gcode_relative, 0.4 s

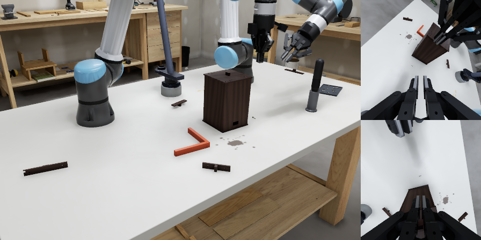R 444 92 259, 1 0 -100, 94 -34 0, 4. L 462 236 240, -14 -74 -66, -85 -25 46, 10. Camera 1212 -871 544, -72 55 -42, 61 79 0

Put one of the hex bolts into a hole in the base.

T1 G91 G1 X-0.1 Y0.2 Z0.0 A0.0 B0.0 C0.0 S6.8
T2 G91 G1 X-7.2 Y87.5 Z-26.5 A17.1 B19.4 C39.2 S10.0
